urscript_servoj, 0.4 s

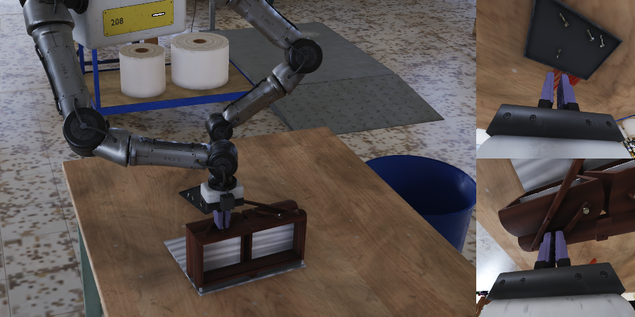R joints 42 9 -67 71 41 -85 70, 500 -14 183, 0 -1 -100, 26 96 -1, 6. L joints 42 40 -130 109 15 -56 -144, 142 221 63, 0 0 -100, -97 -24 0, 10. Torso joints 584. Base. Camera 1778 -905 1174, -71 52 -46, 58 81 2
servoj([0.7283, 0.1563, -1.1778, 1.2472, 0.7186, -1.4828, 1.2283]) # right
rq_move(240) # right
servoj([0.7365, 0.7018, -2.2666, 1.9092, 0.2537, -0.9712, -2.5201]) # left
rq_move(228) # left
set_torso([0.584])
set_base([0.000, 0.000, 0.0000])

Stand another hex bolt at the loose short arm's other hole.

servoj([0.6452, 0.0742, -0.9863, 1.1953, 0.5565, -1.5394, 2.0620]) # right
rq_move(255) # right
servoj([0.7390, 0.7029, -2.2664, 1.9124, 0.2547, -0.9727, -2.5208]) # left
set_torso([0.583])
set_base([0.000, 0.000, 0.0005])
